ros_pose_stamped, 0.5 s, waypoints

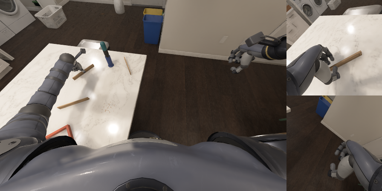R 419 -401 275, 0 0 -100, 98 -21 0, 17, tips 17 25 107, 17 69 108, 7 44 74, -10 40 66, -22 39 59. L 643 457 28, 11 -9 -99, -65 -76 0, 9, tips 17 -30 106, 18 -65 108, 6 -43 74, -10 -40 66, -21 -39 60. Base. Camera 114 -2 596, 47 -1 -89, -2 -100 0
right_pose: {position: {x: 0.4191, y: -0.4010, z: 0.2745}, orientation: {x: 0.778, y: 0.628, z: 0.001, w: 0.002}}
right_gripper: {position: 0.0171}
right_thumb: {thumb_x: 0.0170, thumb_y: 0.0245, thumb_z: 0.1068}
right_index: {index_x: 0.0169, index_y: 0.0693, index_z: 0.1080}
right_middle: {middle_x: 0.0066, middle_y: 0.0438, middle_z: 0.0745}
right_ring: {ring_x: -0.0101, ring_y: 0.0401, ring_z: 0.0659}
right_little: {little_x: -0.0216, little_y: 0.0390, little_z: 0.0594}
left_pose: {position: {x: 0.6432, y: 0.4570, z: 0.0282}, orientation: {x: 0.936, y: -0.345, z: 0.066, w: 0.024}}
left_gripper: {position: 0.0094}
left_thumb: {thumb_x: 0.0175, thumb_y: -0.0295, thumb_z: 0.1063}
left_index: {index_x: 0.0175, index_y: -0.0645, index_z: 0.1076}
left_middle: {middle_x: 0.0061, middle_y: -0.0434, middle_z: 0.0739}
left_ring: {ring_x: -0.0100, ring_y: -0.0403, ring_z: 0.0657}
left_little: {little_x: -0.0215, little_y: -0.0389, little_z: 0.0595}
base: {forward: 0.0000, left: 0.0000, turn_left: 0.000}

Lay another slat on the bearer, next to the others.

right_pose: {position: {x: 0.4191, y: -0.4012, z: 0.2744}, orientation: {x: 0.778, y: 0.628, z: 0.001, w: 0.002}}
right_thumb: {thumb_x: 0.0174, thumb_y: 0.0239, thumb_z: 0.1072}
right_index: {index_x: 0.0170, index_y: 0.0690, index_z: 0.1079}
right_middle: {middle_x: 0.0066, middle_y: 0.0439, middle_z: 0.0737}
right_ring: {ring_x: -0.0102, ring_y: 0.0402, ring_z: 0.0657}
right_little: {little_x: -0.0214, little_y: 0.0389, little_z: 0.0590}
left_pose: {position: {x: 0.6452, y: 0.4611, z: 0.0059}, orientation: {x: 0.936, y: -0.344, z: 0.066, w: 0.024}}
left_gripper: {position: 0.0044}
left_thumb: {thumb_x: 0.0175, thumb_y: -0.0335, thumb_z: 0.1053}
left_index: {index_x: 0.0175, index_y: -0.0615, index_z: 0.1066}
left_middle: {middle_x: 0.0061, middle_y: -0.0434, middle_z: 0.0709}
left_ring: {ring_x: -0.0100, ring_y: -0.0403, ring_z: 0.0627}
left_little: {little_x: -0.0205, little_y: -0.0389, little_z: 0.0565}
base: {forward: 0.0001, left: 0.0000, turn_left: 0.000}
